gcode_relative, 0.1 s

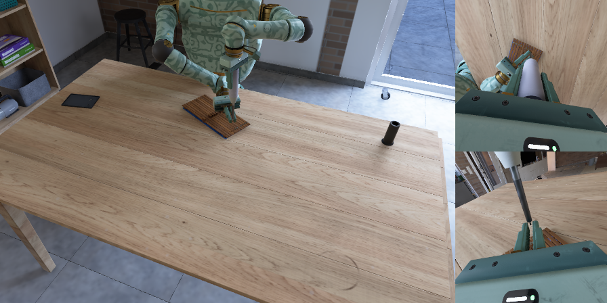R 550 130 63, 89 40 -20, 41 -91 0, 8. L 561 135 245, 0 0 -100, 88 -47 0, 36. Base. Camera 1688 298 948, -72 -12 -68, -17 99 1

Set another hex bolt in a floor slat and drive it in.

T1 G91 G1 X-1.0 Y-0.2 Z0.0 A0.0 B0.0 C0.0 S16.3
T2 G91 G1 X0.0 Y0.0 Z0.0 A0.0 B0.0 C0.0 S26.0
